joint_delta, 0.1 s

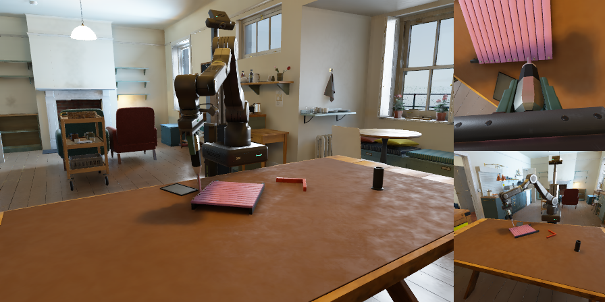R joints 42 56 51 1 86 -84, 472 -454 218, -16 16 -97, 65 -73 -23, 32. Torso joints 490. Base. Camera 1463 -921 415, -84 51 -19, 52 85 -1

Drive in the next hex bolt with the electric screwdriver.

R492446589494399509468 B500500500
